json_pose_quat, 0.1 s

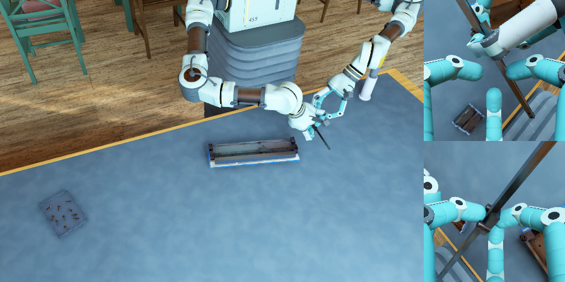R 520 2 101, -5 60 -80, -3 -80 -60, 6, tips 0 -19 133, 5 5 132, -5 5 132. L 488 31 144, 0 -60 -80, -2 -80 60, 27, tips 0 22 132, 18 -11 132, -19 -11 132. Base. Camera 1216 -636 986, -63 24 -73, 36 93 0
{"right": {"position": [0.520, 0.002, 0.101], "rotation": [0.314, -0.949, 0.008, 0.027], "gripper": 0.006, "thumb": [0.000, -0.019, 0.133], "index": [0.005, 0.005, 0.132], "middle": [-0.005, 0.005, 0.132]}, "left": {"position": [0.488, 0.031, 0.144], "rotation": [0.314, 0.949, -0.009, 0.003], "gripper": 0.027, "thumb": [0.000, 0.022, 0.132], "index": [0.018, -0.011, 0.132], "middle": [-0.019, -0.011, 0.132]}, "base": [0.000, 0.000, 0.000]}

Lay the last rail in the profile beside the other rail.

{"right": {"position": [0.521, -0.003, 0.101], "rotation": [0.309, -0.950, 0.018, 0.029], "gripper": 0.003, "thumb": [0.000, -0.005, 0.124], "index": [-0.009, -0.005, 0.118], "middle": [0.011, -0.007, 0.117]}, "left": {"position": [0.488, 0.036, 0.144], "rotation": [0.308, 0.951, -0.009, 0.005], "gripper": 0.028, "index": [0.019, -0.011, 0.132], "middle": [-0.019, -0.011, 0.131]}}
